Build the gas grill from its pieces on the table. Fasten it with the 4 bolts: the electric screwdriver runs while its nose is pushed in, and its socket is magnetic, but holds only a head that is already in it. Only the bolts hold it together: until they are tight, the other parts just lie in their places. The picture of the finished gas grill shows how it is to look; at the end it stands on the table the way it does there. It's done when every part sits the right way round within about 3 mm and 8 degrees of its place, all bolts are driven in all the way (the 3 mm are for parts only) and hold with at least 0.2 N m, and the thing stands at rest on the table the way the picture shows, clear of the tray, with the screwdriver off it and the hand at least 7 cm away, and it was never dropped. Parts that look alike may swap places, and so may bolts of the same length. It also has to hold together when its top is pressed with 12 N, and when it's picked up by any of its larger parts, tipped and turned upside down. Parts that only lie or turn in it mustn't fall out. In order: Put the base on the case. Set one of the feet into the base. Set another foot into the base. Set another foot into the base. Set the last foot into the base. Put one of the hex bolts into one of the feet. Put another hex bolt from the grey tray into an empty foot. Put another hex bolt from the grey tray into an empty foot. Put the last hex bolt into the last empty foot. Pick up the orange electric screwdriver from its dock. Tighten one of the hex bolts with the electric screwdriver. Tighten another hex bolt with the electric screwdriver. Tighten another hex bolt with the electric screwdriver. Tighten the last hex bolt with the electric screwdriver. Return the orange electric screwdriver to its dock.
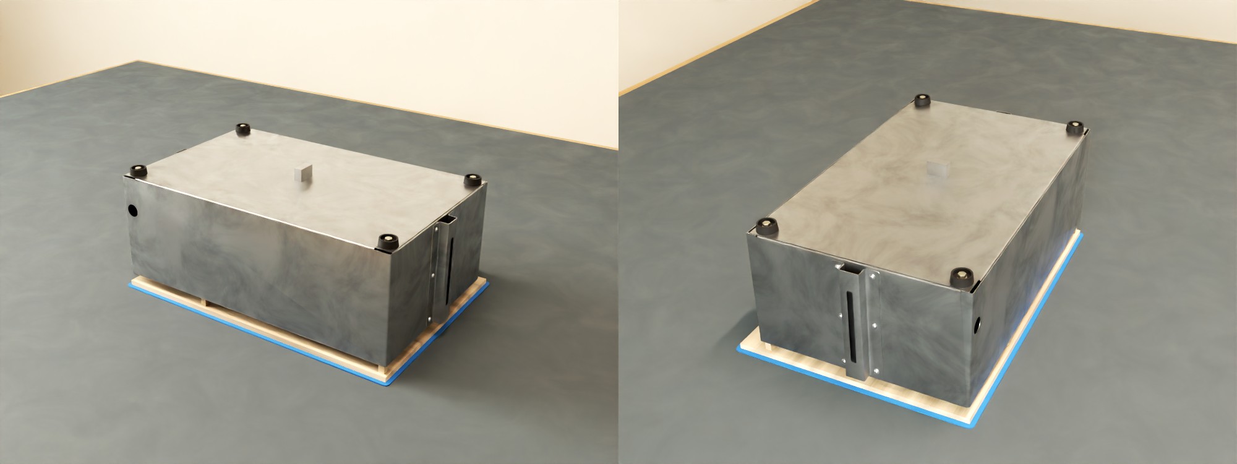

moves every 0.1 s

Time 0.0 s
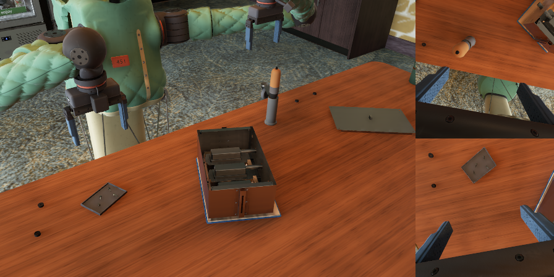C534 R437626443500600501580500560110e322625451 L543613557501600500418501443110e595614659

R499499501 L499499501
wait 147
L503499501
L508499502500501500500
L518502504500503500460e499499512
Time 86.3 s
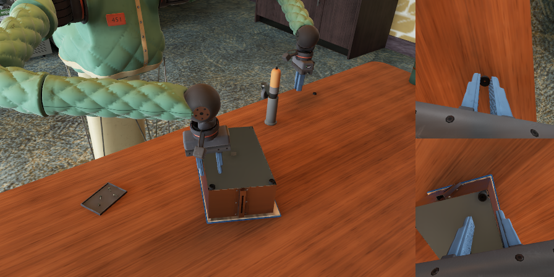C534 R500656445515598511402516488036e367593445 L590677609492599488480511597016e567594734

R490471547514497476500 L481448484489488510500
R490471548514497475500e454522504 L479450479489488511500e498504503
R491471547514497474500 L477453475489488511500
R493470548514497474500 L474457473489489512500
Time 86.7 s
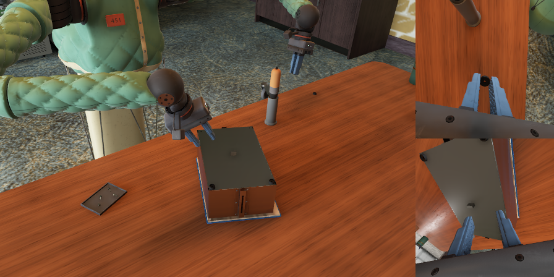C534 R497647462543586527412547490036e347601446 L583658602483594472464521591016e564596738

R493470548514498474500 L470460472489489512500
R493469547513498473500 L467463470490489513500
R492468547513498473500 L465463467490489514500
R492470545513498474500 L464468466490490514500
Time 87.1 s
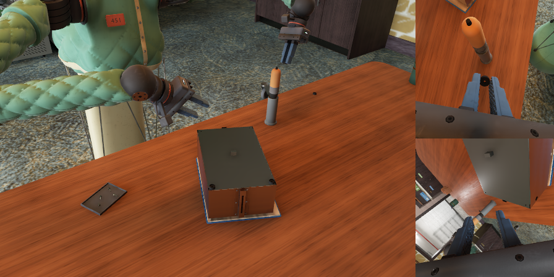C534 R494633484571554545439579501036e331613451 L568640587472583452443526578016e565595736

R494473545513498474500 L464471465490490514500
R495476542511499477500 L462473466491491515500
R497480536508500482500 L461474468491491515500
R499486527505500488500 L458475466491491515500
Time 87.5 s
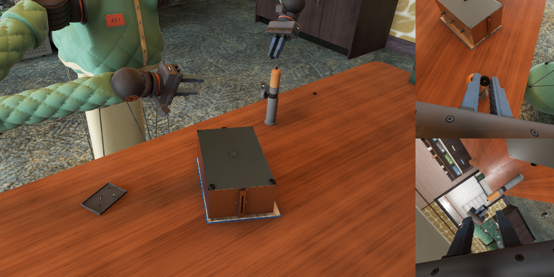C534 R493624502583522551466593514036e324626456 L553629572464569437428522566016e570592731

R501493517503499493500 L457477466492492516500
R500497508 L457479465492493516500
L457479464492493516500
L459479463492494517500e521484463
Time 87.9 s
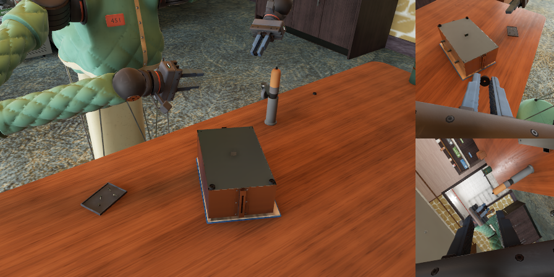C534 R494622506584516552472595516036e325630457 L536620556458552426417511555016e577588721

L460482463492494517500
L460485463492495517500e522481453
R499500501 L461489466493496516500
L467491471494496514500e517484455
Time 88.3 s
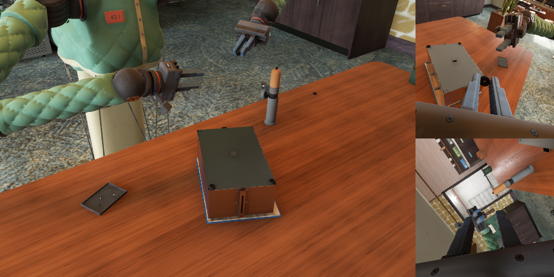C534 R494622506584516552472595516036e325629458 L520613541453533418412495548016e585581704

L472496476495497512500
L475493478495498510500
L469495475495498511500
L463502471495498514500e513470430
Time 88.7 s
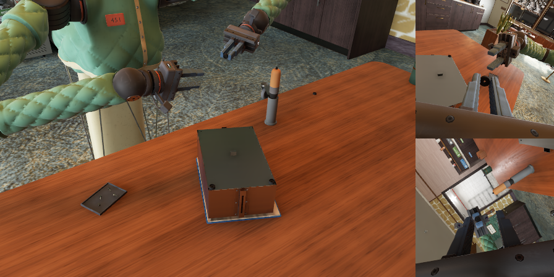C534 R494622506584516552472595516036e325630457 L510612531452519415413484546016e590572687

L461507468494498516500
L466515472495498515500
L476515481495499512500
L486513490496500508500
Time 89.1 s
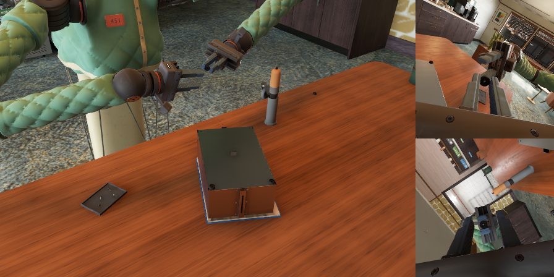C534 R494623506584516553472595517036e325630457 L497617518452502413416469546016e595572661

L493508497498500505500
L496502500
hold
hold
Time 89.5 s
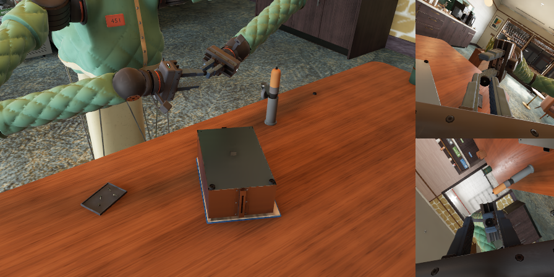C534 R494622506584516552472595516036e325630457 L495619517452498413418466546016e596575657

hold
hold
hold
hold
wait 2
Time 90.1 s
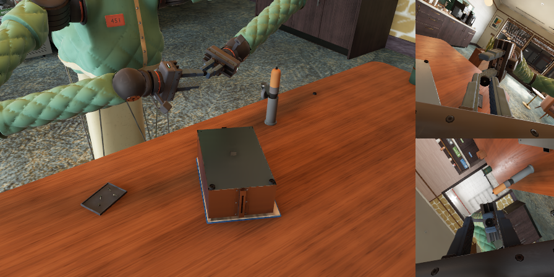C534 R494622506584516552472595516036e325630457 L495619517451499413418467546016e596575657

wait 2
R499499501500500500497
R501499504e504498499
R502500508
R505500513500500500497
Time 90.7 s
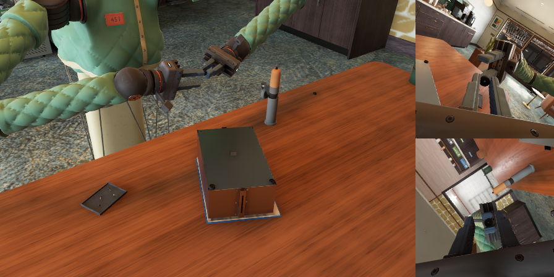C534 R494623508584516552472595517030e326628457 L495619517451499413418467546016e596575657

R507501515
R506499513499500500497
R504499512
R502499508
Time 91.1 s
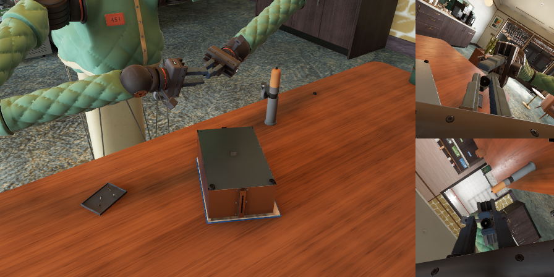C534 R497623513584516552472595516027e330626455 L495619517451499413418467546016e596575657

R501499505
hold
R499499502
hold
R499499501500501500497
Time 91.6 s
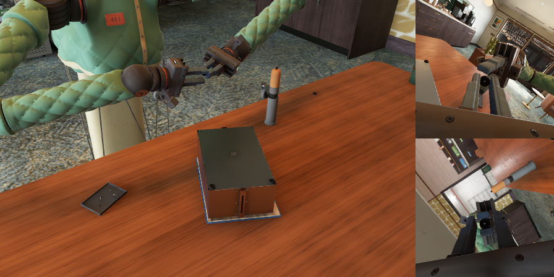C534 R497623514584516552472595516027e331626454 L495619517451499413418467546016e596575657

hold
R499498501500500500500
R499498501500500500497
hold
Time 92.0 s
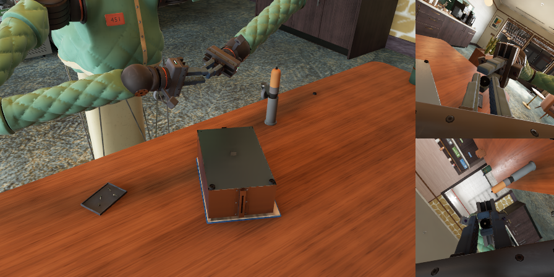C534 R497623514584516552472595516021e330625454 L495619517451499413418467546016e596575657

R499499501500500500497
hold
R499499501500500500497
hold
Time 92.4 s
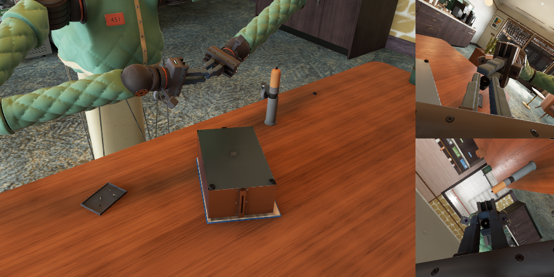C534 R497623514584516552472595516016e330625454 L495620517451499413418466546016e596575657

R498499501500500500497
hold
hold
R499500501500500500497
L499498500
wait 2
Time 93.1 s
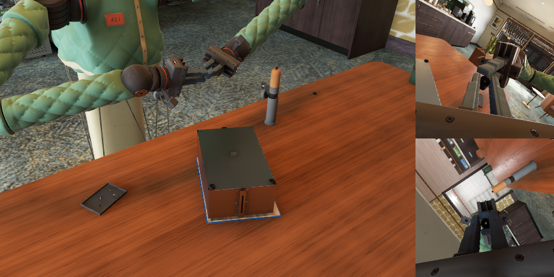C534 R497623514584515552472595517015e330626455 L495620517451499413418467546016e596575657

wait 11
L499498500500500500512
hold
hold
L498498501
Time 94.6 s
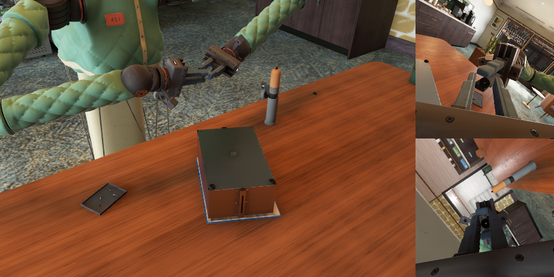C534 R497623514584516552472594517015e330626455 L495619517451499413418467546028e596575657

R499498500 L498498502
R498498498 L500498503
R497500496498500502500 L502496507
R495503494496502504500 L505491512502500499500
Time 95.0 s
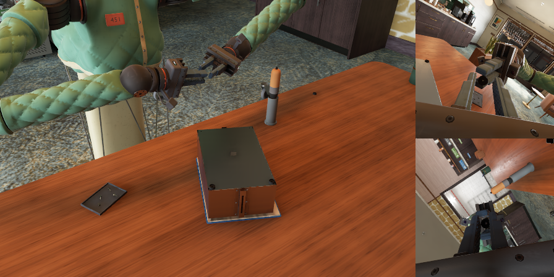C534 R497624512584518551470594515015e330625454 L496619519451499413418466546028e596575659

R495505495492504507500e499478494 L511486517504500498516
R495509496488507511500e503469491 L517481521506500497500
R496512497485508514500 L521480524508500497500
R497513498484509516500 L524483526509500496500
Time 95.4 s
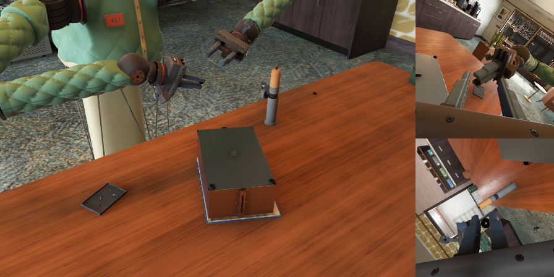C534 R495628510583540538456590502015e330613451 L504611528452510413417465543044e593573678

R498513498484509516500 L525488526509500496500
R498514498483510517500 L527493527510499496500
R498515498482510519500e537481490 L530498529510499496500
R498516499482509520500 L531501530511500496500
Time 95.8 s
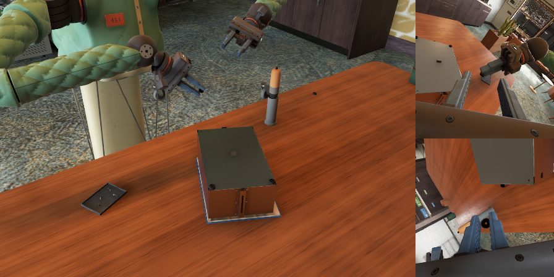C534 R493635509573567513434574488015e341605448 L517610540453525415414464536044e586582702

R497518499481509521500e552475491 L534504534512500495500
R496519498480510523500 L537505536512500495500
R496518499480510524500 L539507536512499495500
R497517499480510525500e572471500 L540508535512499495500
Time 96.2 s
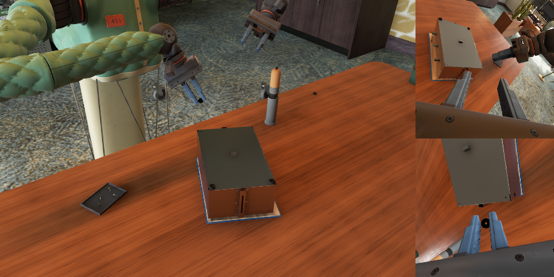C534 R492641508551585486415549482015e364595445 L532612554456541420412464530044e576589721

R497519498481510526500 L539510535513499494500e484505526
R497519497482509525500e572476508 L539511534513499494500
R497520498485507522500 L537514533513499495500e488510517
R498514498488506517500 L537512532513499494500
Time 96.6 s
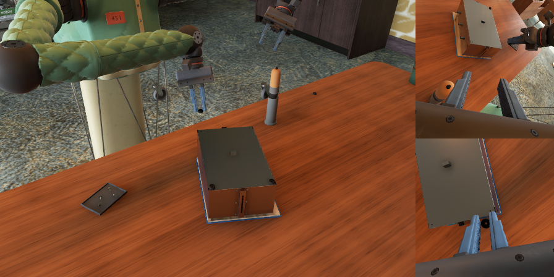C534 R492649507514589456401509486015e391585448 L551618571461560430409466521044e568591733

R496513501493504512500 L535516531513499494500
R497505502496502507500 L536516531513499494500
R496503501 L537521532513498494500
L538523533513498494500e494504507
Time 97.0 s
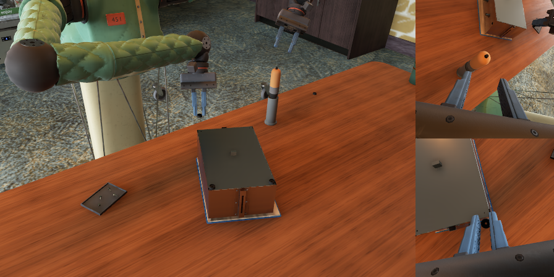C534 R491652507505587451401500488015e400585451 L567627585468575442406470513044e563593739

L540524532513498494500
L540523530512498493500
L538526532513498493500
L535526533513498493500
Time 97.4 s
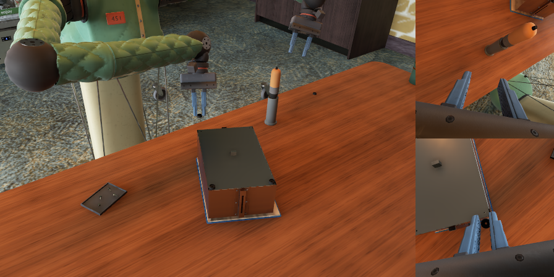C534 R491652507505587451401500488015e400584451 L583638599476586456403476506044e560594742

L533528532513498493500e501500499
L533531531513498493500
R499499501 L532533528513498493500
L532535527512498493500
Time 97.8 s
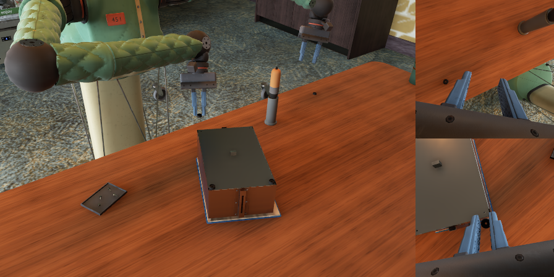C534 R491652507505587451401500488015e400585451 L597651612485595472401484499044e559594743

L530538525512498493500
L528540524512498493500e510498489
Re504498501 L524542519512498493500
L521544515512498493500e516496481
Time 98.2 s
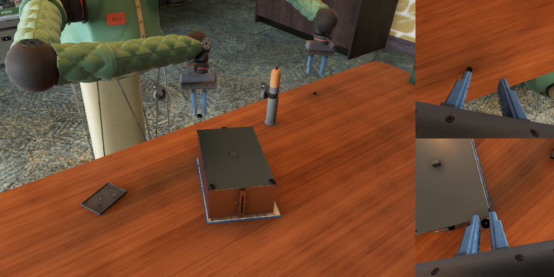C534 R491652507505587451401499488015e400585451 L608667621493599486400492494044e561592741

L515542510510499493500
L509536506507499495500
L504522502504499496500
L501513501
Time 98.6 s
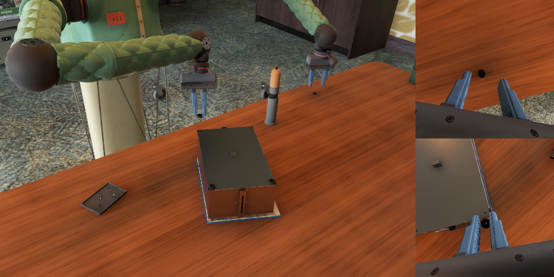C534 R491652507505587451401500488015e400584451 L613683624500600498400500492044e566591736

L499505500501500499500
hold
hold
hold
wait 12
